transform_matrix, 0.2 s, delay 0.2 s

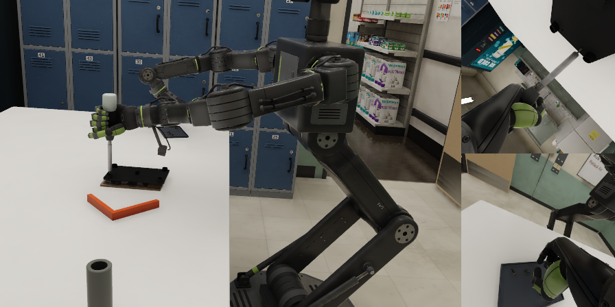R 367 -487 41, -11 -14 -98, -91 40 4, 0, tips 17 36 106, 18 59 108, 6 43 75, -10 40 66, -22 39 59. L 664 67 165, 86 50 -6, -49 85 18, 0, tips 35 -65 102, 20 -37 69, 6 -35 69, -9 -31 67, -21 -29 65. Base. Camera 553 1269 507, -22 -92 -31, -98 21 7
right matrix: -0.391 -0.914 -0.107 0.367 -0.905 0.403 -0.140 -0.487 0.171 0.042 -0.984 0.041; gripper: 0.000; thumb: 0.017 0.036 0.106; index: 0.018 0.059 0.108; middle: 0.006 0.043 0.075; ring: -0.010 0.040 0.066; little: -0.022 0.039 0.059
left matrix: -0.141 -0.488 0.861 0.664 0.122 0.855 0.504 0.067 -0.982 0.176 -0.061 0.165; gripper: 0.000; thumb: 0.035 -0.065 0.102; index: 0.020 -0.037 0.069; middle: 0.006 -0.035 0.069; ring: -0.009 -0.031 0.067; little: -0.021 -0.029 0.065
base: 0.000 0.000 0.000

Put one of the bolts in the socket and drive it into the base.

right gripper: 0.001; thumb: 0.018 0.036 0.106; little: -0.021 0.039 0.059
left matrix: -0.142 -0.488 0.861 0.664 0.123 0.855 0.504 0.064 -0.982 0.178 -0.061 0.165; thumb: 0.034 -0.071 0.098; index: 0.022 -0.046 0.056; middle: 0.006 -0.042 0.057; ring: -0.009 -0.042 0.050; little: -0.023 -0.040 0.046
